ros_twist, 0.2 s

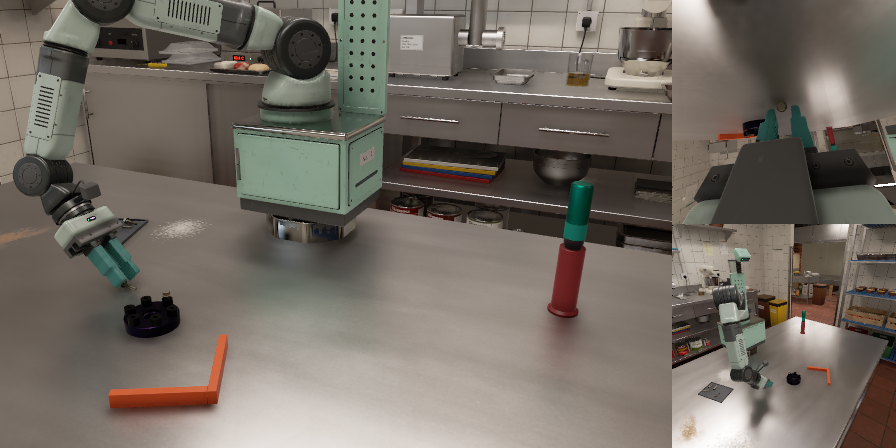R 401 -157 26, 0 70 -71, -100 0 0, 22. Camera 1084 568 480, -84 -40 -36, -42 91 0

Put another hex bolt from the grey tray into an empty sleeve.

twist: {linear: {x: 0.001, y: -0.024, z: 0.001}, angular: {x: 0.64, y: -0.01, z: 0.02}}
gripper: {position: 0.022}
